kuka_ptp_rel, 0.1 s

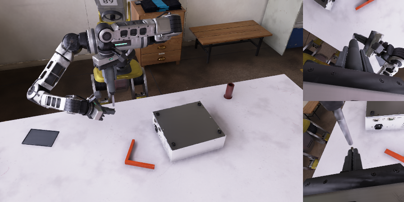R joints 38 44 -38 107 -73 85 -63, 364 -93 887, -28 76 -58, 94 34 0, 2. L joints 122 0 -91 81 -58 94 107, 360 -81 1072, 0 0 -100, 42 -91 0, 30. Torso joints 341. Base. Camera 1271 -139 1710, -74 19 -65, 25 97 0

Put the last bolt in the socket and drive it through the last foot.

R: PTP_REL {A1 0.57, A2 0.11, A3 0.24, A4 0.20, A5 0.46, A6 0.33, A7 0.60}
R: GRIP(0.4)
L: GRIP(0.0)
